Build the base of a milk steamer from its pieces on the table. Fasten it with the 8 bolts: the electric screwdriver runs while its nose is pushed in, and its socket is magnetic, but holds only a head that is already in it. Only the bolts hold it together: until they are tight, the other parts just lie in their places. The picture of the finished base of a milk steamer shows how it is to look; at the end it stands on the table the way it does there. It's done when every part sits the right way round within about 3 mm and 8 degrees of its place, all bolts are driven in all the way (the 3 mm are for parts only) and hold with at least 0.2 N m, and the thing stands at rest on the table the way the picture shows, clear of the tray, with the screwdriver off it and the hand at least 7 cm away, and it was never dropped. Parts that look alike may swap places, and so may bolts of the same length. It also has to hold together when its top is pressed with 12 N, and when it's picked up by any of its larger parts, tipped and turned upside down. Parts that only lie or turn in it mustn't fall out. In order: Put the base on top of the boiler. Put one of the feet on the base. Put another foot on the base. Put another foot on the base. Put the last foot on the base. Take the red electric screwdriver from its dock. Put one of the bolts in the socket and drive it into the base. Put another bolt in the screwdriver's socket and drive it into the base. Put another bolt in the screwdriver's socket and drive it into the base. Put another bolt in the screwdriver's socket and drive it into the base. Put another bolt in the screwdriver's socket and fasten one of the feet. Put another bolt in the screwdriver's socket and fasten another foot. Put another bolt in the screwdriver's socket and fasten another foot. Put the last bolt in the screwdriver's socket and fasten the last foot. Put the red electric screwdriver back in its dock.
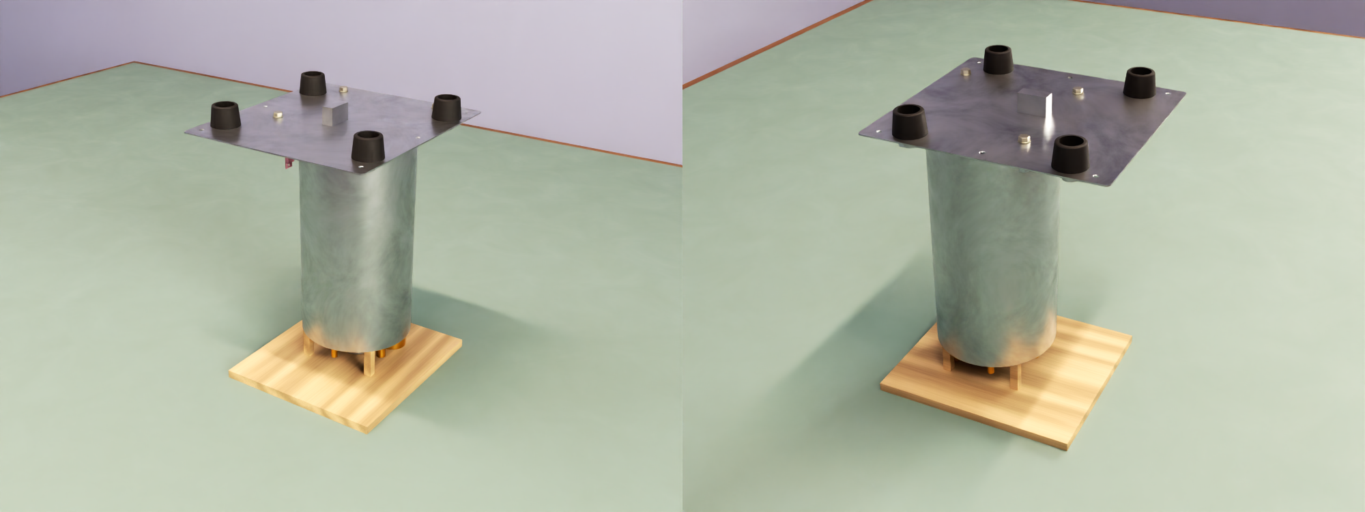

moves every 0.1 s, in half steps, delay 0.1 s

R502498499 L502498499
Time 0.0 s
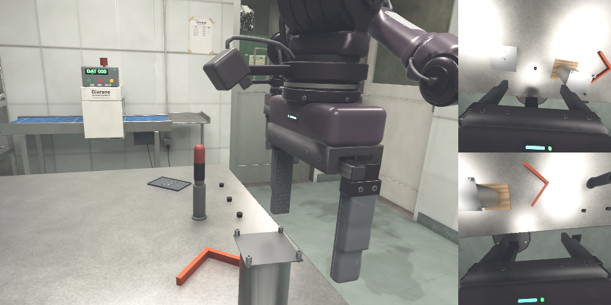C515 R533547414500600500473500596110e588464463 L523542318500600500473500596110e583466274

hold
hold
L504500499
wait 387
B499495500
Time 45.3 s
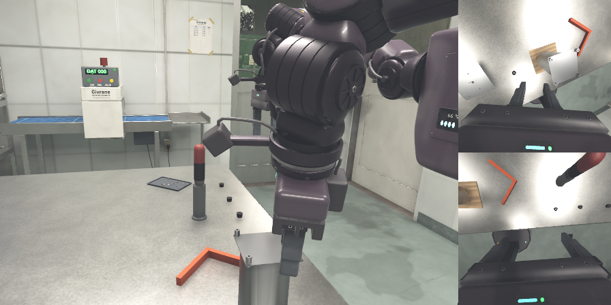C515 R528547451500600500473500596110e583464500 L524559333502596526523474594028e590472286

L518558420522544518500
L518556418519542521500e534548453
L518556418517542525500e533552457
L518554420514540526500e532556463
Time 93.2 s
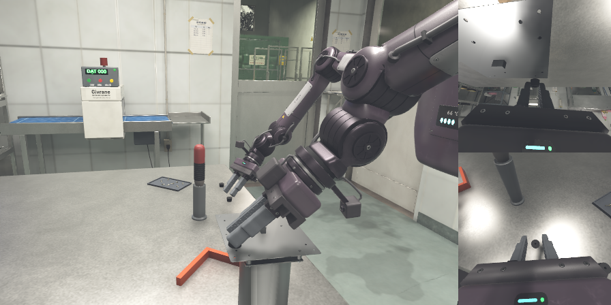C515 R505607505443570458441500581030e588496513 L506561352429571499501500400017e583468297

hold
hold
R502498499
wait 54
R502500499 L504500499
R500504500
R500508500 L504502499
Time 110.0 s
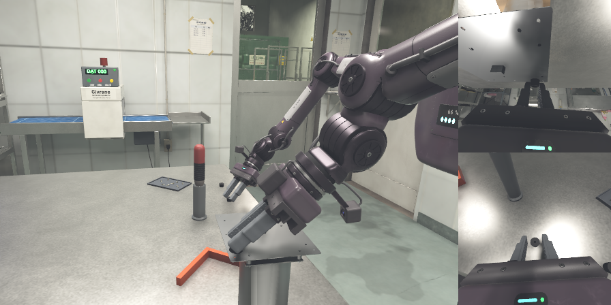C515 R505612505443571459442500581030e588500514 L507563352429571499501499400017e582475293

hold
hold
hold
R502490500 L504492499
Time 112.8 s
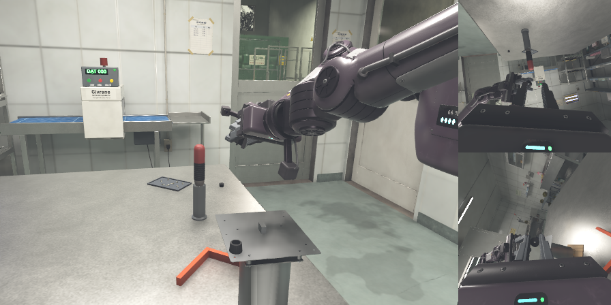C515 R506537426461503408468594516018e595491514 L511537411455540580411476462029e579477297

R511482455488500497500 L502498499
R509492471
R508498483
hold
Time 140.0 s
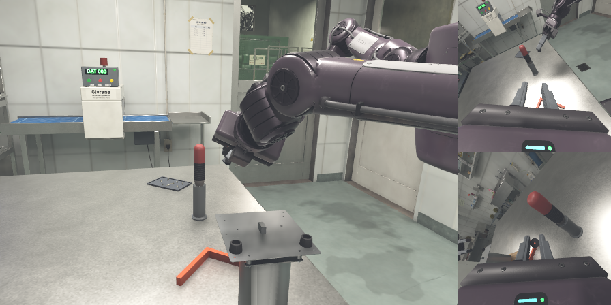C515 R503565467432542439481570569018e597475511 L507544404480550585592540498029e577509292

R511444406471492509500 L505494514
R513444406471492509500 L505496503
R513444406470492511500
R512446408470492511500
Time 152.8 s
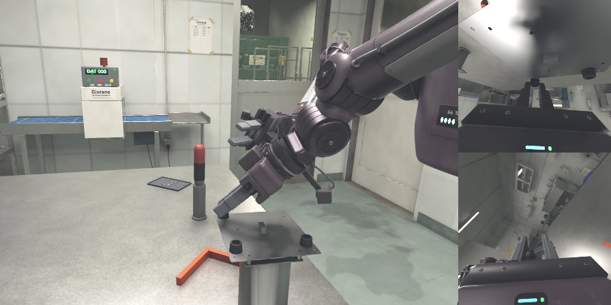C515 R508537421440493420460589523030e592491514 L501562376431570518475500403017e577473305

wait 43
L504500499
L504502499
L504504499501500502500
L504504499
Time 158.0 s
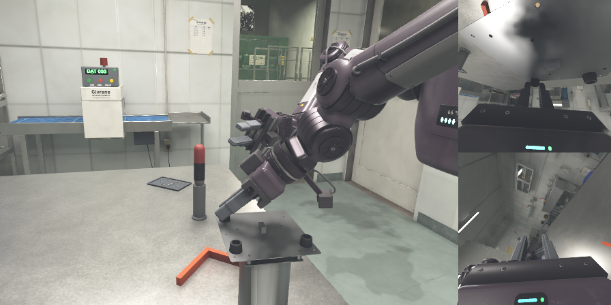C515 R508537421440493420460589523030e592491514 L502563376431570518475500403017e576474305

hold
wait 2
Le496542474
hold
L501500496500500500500
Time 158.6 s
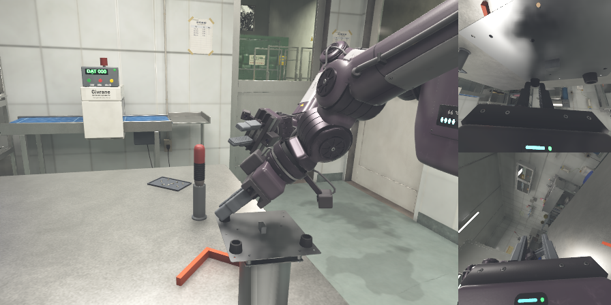C515 R508537421440493420460589523030e593491514 L502563376430570518475500403017e576477302

hold
hold
L504498499
hold
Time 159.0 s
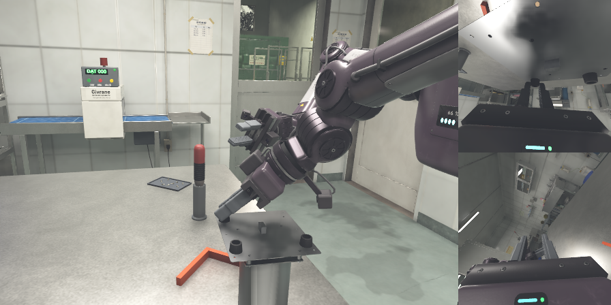C515 R508537421440493420460589523030e593491514 L502563376431570518475500403017e576479301

hold
hold
hold
hold
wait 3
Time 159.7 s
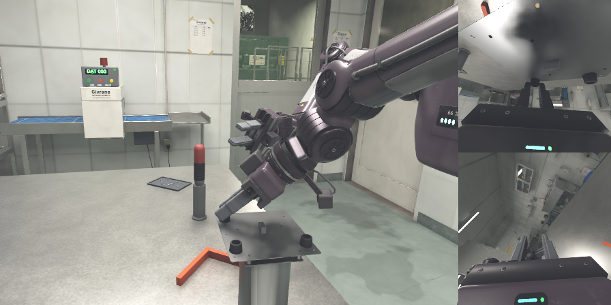C515 R508537421440493420460589523030e593491514 L502563376431570518475500403017e576479301

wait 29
L502498499500500500515
L502498499500500500512
hold
hold
hold
L502494499
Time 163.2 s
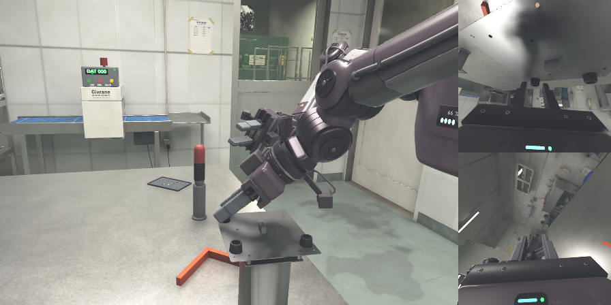C515 R508537421440493420460589523030e593491514 L502563376431570518475500403030e576479301

L502488499
L503476497
L503466495
L509466482499502498500
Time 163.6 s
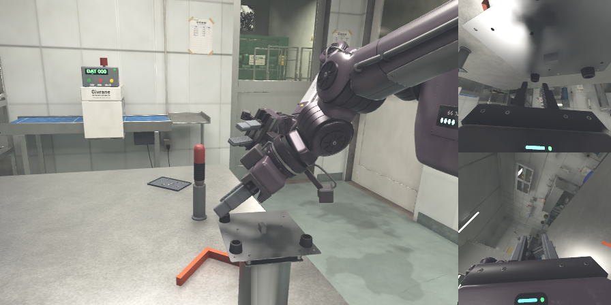C515 R508537421440493420460589523030e593491514 L502560376431570518475500403029e577478301

L519474464497502495504
L531484442496502493500
L540492421496502491500
L545498410495504488500e555488437
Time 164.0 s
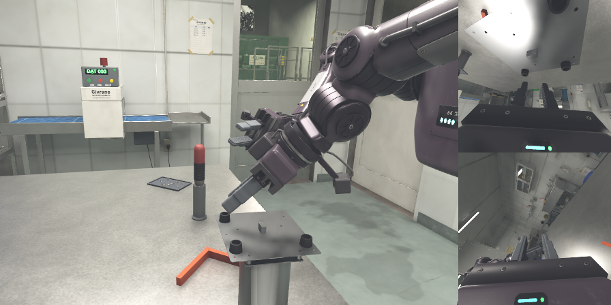C515 R508537421440493420460589523030e593491514 L506555366434573517473499404029e582474294

L548502407493504488504
L547502409493504488497
L547502409493504488500
L545502408493504488500e567502453
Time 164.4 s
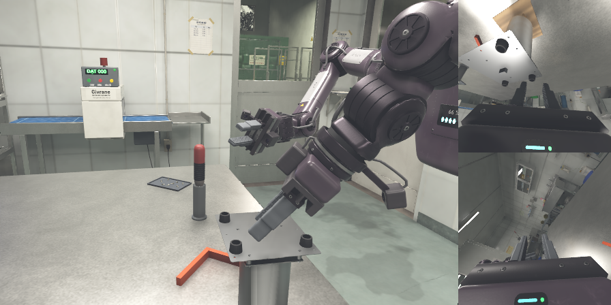C515 R508537421440493420460589523030e592491514 L515555349440579516471497404033e596472280

L545504408493504486500
L540518421495504486500
L533540440497504487500e529534472
L524566463497504487500
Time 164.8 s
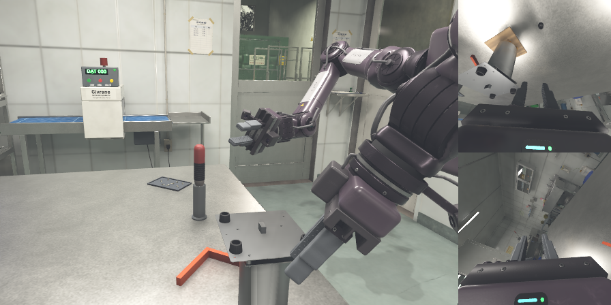C515 R508537421440493420460589523030e593491514 L525559328450585514467496406030e610475270

L513586481497504487500
L508596492497506487500e465550500
L510598494497506489500
L512598495499506489500
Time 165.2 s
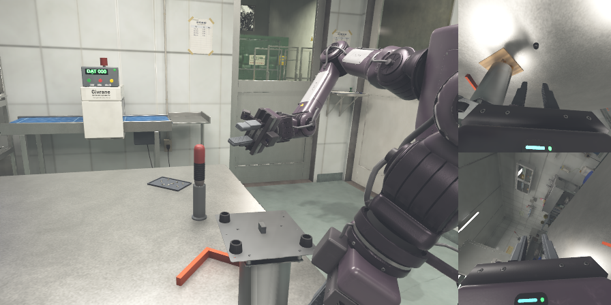C515 R508537421440494420461589523030e592491514 L528578324459590514463497407030e608484268

L509598496499506489500e467556510
L507592498499504489500
L507582498500504492500
L505562497
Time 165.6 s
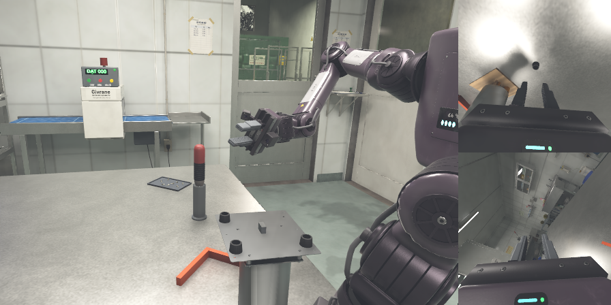C515 R508538421440494420460589523030e593492514 L529597323467593514459499409030e601495270

L504544499
L502524500500500500500
L502510500
L502504499
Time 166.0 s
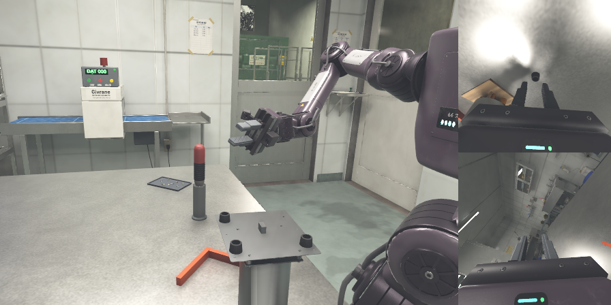C515 R508537421440494420460589523030e593492514 L529608323469594514458500409030e597500271

hold
hold
hold
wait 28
L502502500
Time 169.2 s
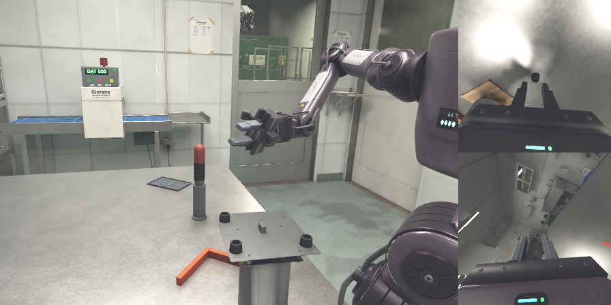C515 R508537421440494420460589523030e593492514 L529609323469594514458500409030e597501271

L502506500
L500512498498498500500
L500514498
L502512499
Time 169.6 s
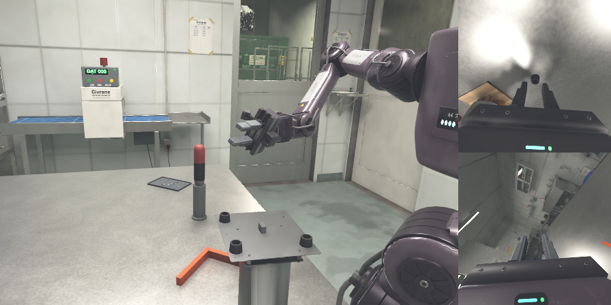C515 R508537421440494420460589523030e593492514 L529611323469594513459500409030e596502272

L502508499
L502504499
hold
hold
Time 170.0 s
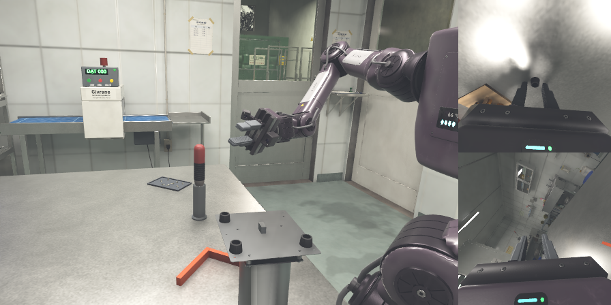C515 R508537421440494420460589523030e593492514 L529612323469594513459499409030e596503272

L500498498500500500470
hold
L502498500
hold
hold
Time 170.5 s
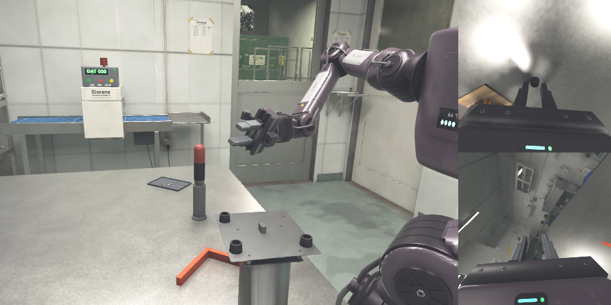C515 R508537421440494420460589523030e593492514 L529612323469594513459499409025e596503272

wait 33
L502496499
L502488499
L502472500
L501454504500502500500
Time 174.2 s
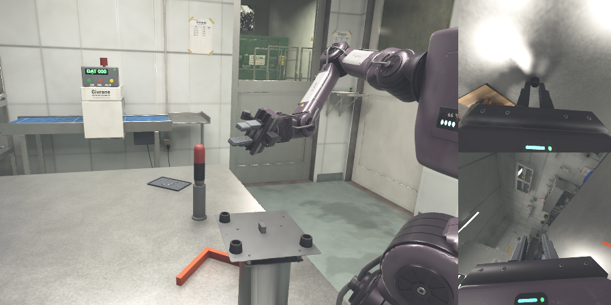C515 R508537421440494420460589523030e593492514 L529611323469594513459499409017e596502272

L503436513500508500500
L501418523500512500500
L501408531500516500500
L500404535500520500500
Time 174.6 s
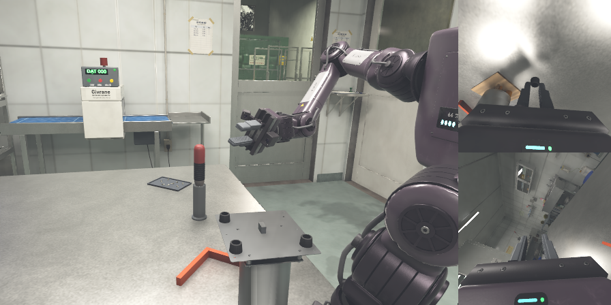C515 R508537421440493420460589523030e593492514 L529598326470594515454499411017e598496271

L499402537500522500500
L501402539500522498500e494450515
L500406541500520498500
L503410546500520500500
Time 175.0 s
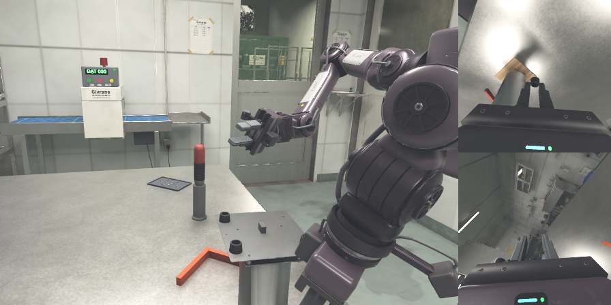C515 R508537421440493420460589523030e593492514 L529576334472594520441499419017e599486272

L503424556500520500500
L501444570500522500500
L501464587500522500500
L504478602500520500500e446478559
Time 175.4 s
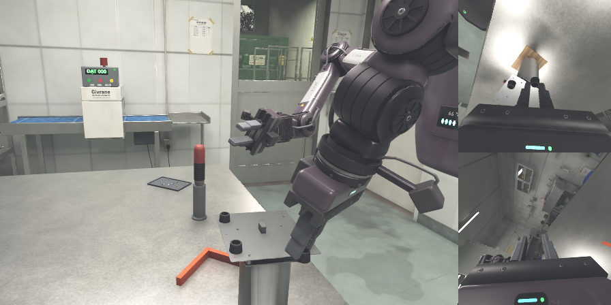C515 R508537421440493420460589523030e593492514 L529560347476594523429499430017e595478278

L504486608500520500500
L504486608500520500500
L506494594502518500500
L504504575502516500500
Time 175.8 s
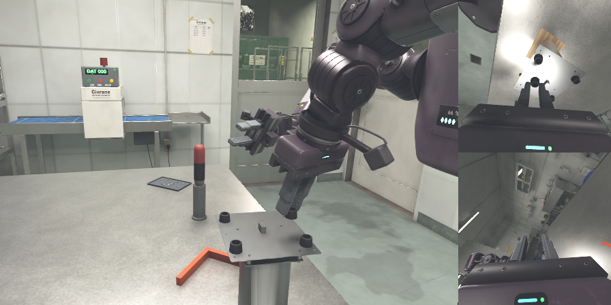C515 R508537421440493420460589523030e592491514 L529556370480595526419499442017e584474292

L504516550502512500500
L502524525
L502524509
L502516500
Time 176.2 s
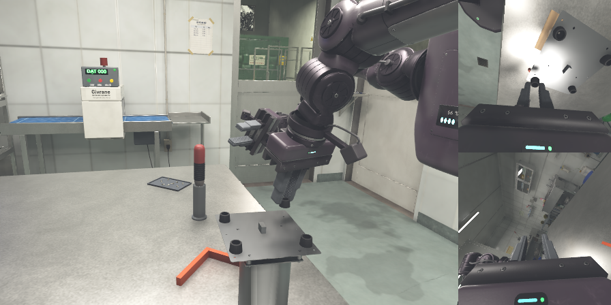C515 R508537421440493420460589523030e593491514 L529560383483594528414500449017e578476300

L502508499
hold
hold
hold
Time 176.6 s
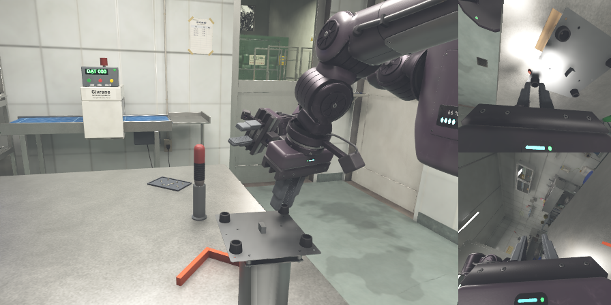C515 R508537421440493420460589523030e593491514 L529562383483594529414500449017e577477300

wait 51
L502500499
L502502499
L503504497
L505506497
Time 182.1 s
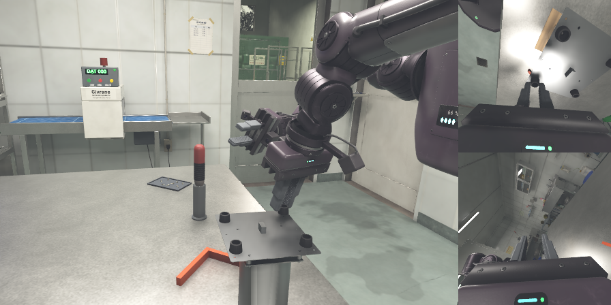C515 R508537421440493420460589523030e593491514 L529563383483594529414500449017e577477300

L504506499
L502504499
hold
L502500499
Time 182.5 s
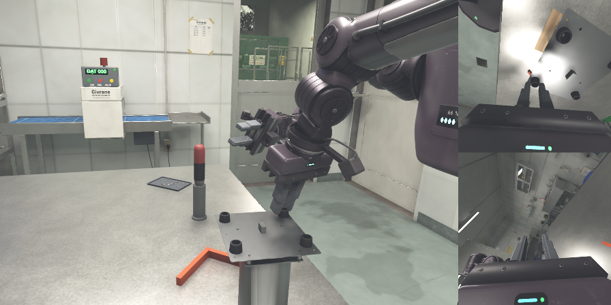C515 R508537421440493420460589523030e593491514 L529564383483594529414500449017e577478300

hold
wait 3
Le495520497
hold
hold
